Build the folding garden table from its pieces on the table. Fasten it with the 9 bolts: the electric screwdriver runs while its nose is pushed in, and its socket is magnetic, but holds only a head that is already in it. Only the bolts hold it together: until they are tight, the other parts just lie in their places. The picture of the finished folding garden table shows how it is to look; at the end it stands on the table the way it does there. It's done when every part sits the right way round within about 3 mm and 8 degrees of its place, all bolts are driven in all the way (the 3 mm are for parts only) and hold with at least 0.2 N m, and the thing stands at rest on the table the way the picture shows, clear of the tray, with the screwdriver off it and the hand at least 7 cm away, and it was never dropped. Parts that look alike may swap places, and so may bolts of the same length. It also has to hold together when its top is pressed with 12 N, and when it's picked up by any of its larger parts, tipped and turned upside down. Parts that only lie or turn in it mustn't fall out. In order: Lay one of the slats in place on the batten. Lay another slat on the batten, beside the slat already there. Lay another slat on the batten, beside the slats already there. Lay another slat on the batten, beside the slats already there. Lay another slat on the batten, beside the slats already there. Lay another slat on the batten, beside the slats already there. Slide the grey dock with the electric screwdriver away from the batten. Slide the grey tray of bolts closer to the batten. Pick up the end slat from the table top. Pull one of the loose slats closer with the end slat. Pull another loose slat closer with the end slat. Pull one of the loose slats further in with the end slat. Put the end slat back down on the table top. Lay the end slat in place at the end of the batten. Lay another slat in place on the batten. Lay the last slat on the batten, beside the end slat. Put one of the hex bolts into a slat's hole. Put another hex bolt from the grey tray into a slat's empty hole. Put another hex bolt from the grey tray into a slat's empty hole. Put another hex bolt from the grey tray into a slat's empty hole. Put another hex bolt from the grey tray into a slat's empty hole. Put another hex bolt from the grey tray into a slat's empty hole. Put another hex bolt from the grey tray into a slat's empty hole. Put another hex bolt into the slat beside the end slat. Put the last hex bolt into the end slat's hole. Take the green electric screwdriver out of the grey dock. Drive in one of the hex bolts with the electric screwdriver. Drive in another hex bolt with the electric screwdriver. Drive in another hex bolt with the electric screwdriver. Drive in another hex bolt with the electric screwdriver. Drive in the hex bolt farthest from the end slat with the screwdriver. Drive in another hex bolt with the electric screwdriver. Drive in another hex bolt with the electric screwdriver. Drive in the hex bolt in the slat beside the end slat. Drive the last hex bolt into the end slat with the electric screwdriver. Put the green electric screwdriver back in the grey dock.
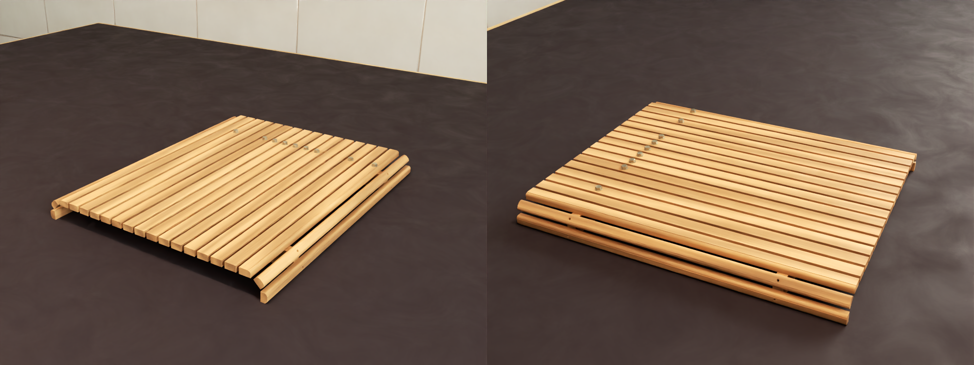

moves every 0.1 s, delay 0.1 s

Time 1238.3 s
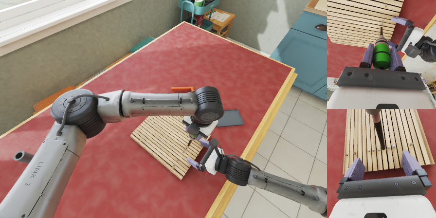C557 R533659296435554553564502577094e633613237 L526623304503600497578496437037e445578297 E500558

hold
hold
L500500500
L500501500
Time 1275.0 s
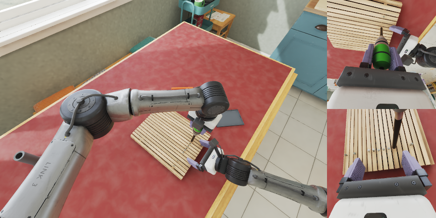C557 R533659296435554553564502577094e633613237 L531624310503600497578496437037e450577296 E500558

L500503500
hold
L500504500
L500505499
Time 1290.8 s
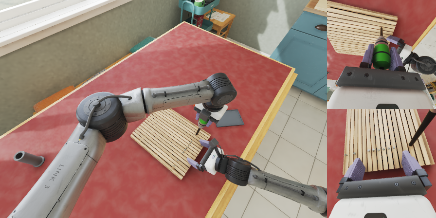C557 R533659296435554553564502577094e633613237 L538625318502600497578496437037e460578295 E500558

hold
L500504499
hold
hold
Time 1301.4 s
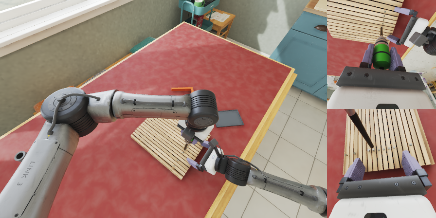C557 R533660296435554553564502577094e633613236 L522622299502600497578496437037e440577297 E500558

L500502500
L500500500
hold
hold
hold
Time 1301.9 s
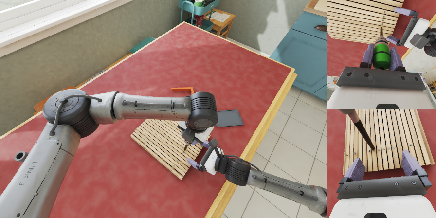C557 R533660296435554553564502577094e633613236 L522623299502600497578496437037e440578297 E500558

hold
hold
hold
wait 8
L500500500
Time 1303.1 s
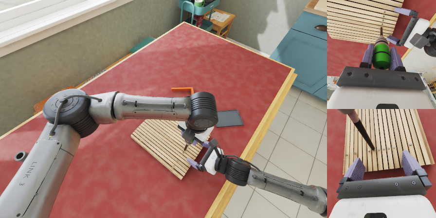C557 R533660296435554553564502577094e633613236 L522623299502600497578496437037e440578297 E500558

hold
L500502500
L500502500
L500502500
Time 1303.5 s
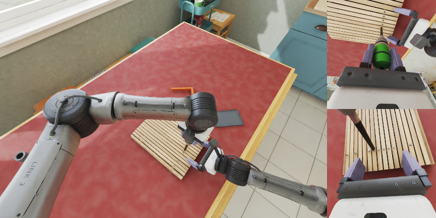C557 R533660296435554553564502577094e633613236 L522623299502600497578496437037e440578297 E500558

L500501500
hold
L500500499
hold
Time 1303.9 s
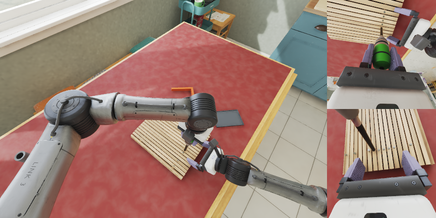C557 R533660296435554553564502577094e633613237 L522624299503600497578496437037e440579297 E500558

L501499499
L501499499
L501499498
hold
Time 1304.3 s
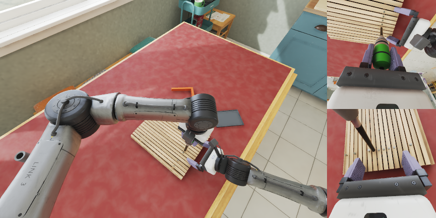C557 R533660296435554553564502577094e633613236 L522624299502600497578496437037e441579297 E500558

L500500500
L499500501
L499500501
hold
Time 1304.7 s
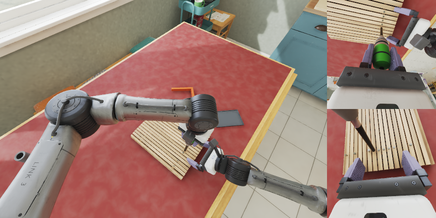C557 R533660296435554553564502577094e633613236 L522624298502600497578497437037e441579297 E500558

hold
hold
hold
hold
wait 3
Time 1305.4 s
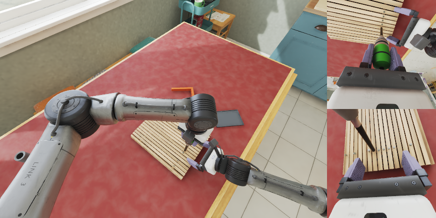C557 R533660296435554553564502577094e633613236 L522624299503600497578496437037e440579297 E500558

hold
hold
hold
hold
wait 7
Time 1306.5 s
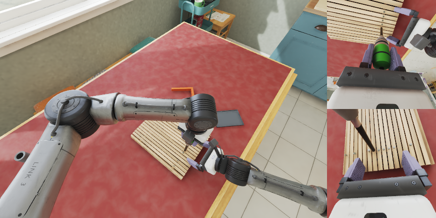C557 R533660296435554553564502577094e633613236 L522624299503600497578496437037e440579297 E500558

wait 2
L500501500
L500502500
L500503499
L500504499
L500504499
L500505500
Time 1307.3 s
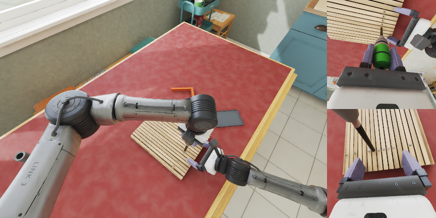C557 R533660296435554553564502577094e633613236 L522625298502600497578496437037e441579297 E500558

hold
hold
hold
hold
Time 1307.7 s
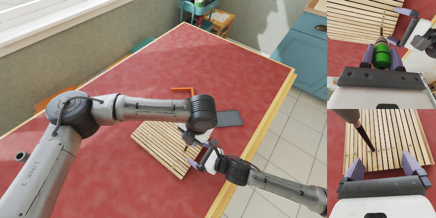C557 R533660296435554553564502577094e633613236 L522625299502600497578496437037e441579297 E500558

hold
hold
hold
hold
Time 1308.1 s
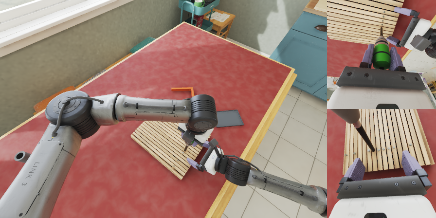C557 R533660296435554553564502577094e633613236 L522625299502600497578496437037e441579297 E500558

hold
hold
hold
hold
